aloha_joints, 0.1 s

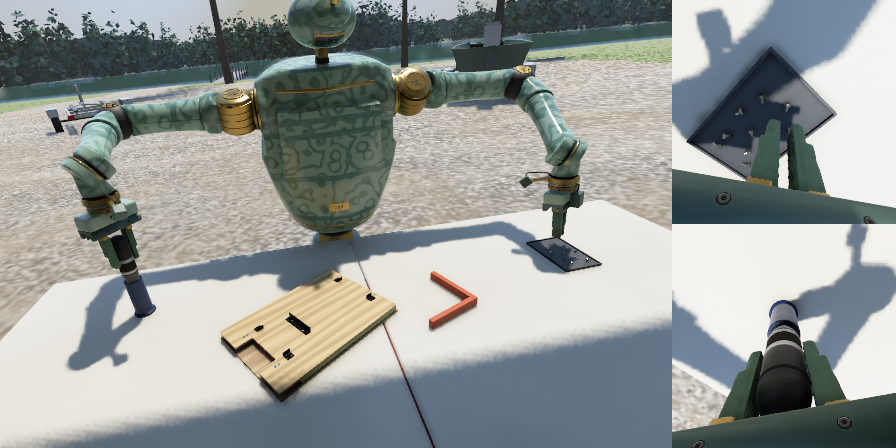R joints 81 97 -80 111 118 -97 -11, 354 -519 152, 0 -1 -100, 81 -59 1, 35. L joints 49 92 -67 102 100 -69 66, 371 543 48, 7 4 -100, -55 83 0, 9. Torso joints 280. Base. Camera 1126 -124 534, -89 10 -44, 15 98 -9
[0.857, 1.604, -1.176, 1.777, 1.750, -1.204, 1.150, 0.08, 1.407, 1.701, -1.396, 1.932, 2.059, -1.685, -0.199, 0.32, 0.280, 0.000, 0.000, 0.000]

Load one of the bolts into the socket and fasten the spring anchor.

[0.845, 1.588, -1.185, 1.761, 1.732, -1.180, 1.145, 0.09, 1.407, 1.700, -1.397, 1.931, 2.063, -1.686, -0.200, 0.00, 0.280, 0.000, 0.000, 0.000]
